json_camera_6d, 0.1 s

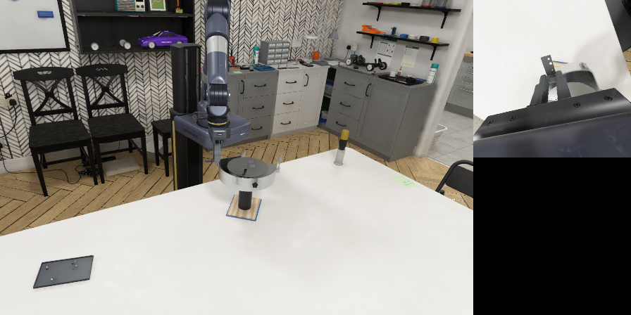R -72 -1 1138, -5 92 39, -20 -40 90, 17. Base. Camera 776, 5 -88 -46
{"arm": {"position": [-0.072, -0.001, 1.138], "rotation": [-0.978, 0.035, -0.204, -0.201, -0.395, 0.896], "gripper": 0.017}, "base": [0.000, 0.000, 0.000]}

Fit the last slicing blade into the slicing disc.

{"arm": {"position": [-0.045, -0.009, 1.136], "rotation": [-0.857, 0.168, -0.487, -0.513, -0.356, 0.781], "gripper": 0.000}, "base": [0.000, 0.000, 0.000]}
